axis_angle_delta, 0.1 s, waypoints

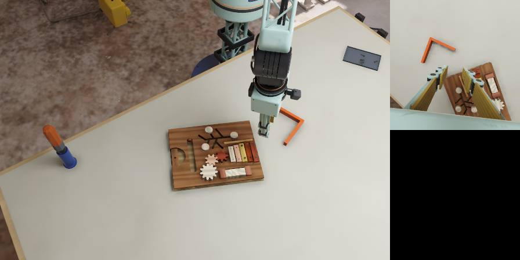R 664 -384 126, -1 16 -99, 58 -81 -13, 50. Base. Camera 1098 -937 1103, -47 29 -83, 54 84 -1

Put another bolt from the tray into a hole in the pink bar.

position: -0.8 5.7 0.0; rotation: -0.12 0.96 -0.25 8.1
base: 0.0 0.0 0.0
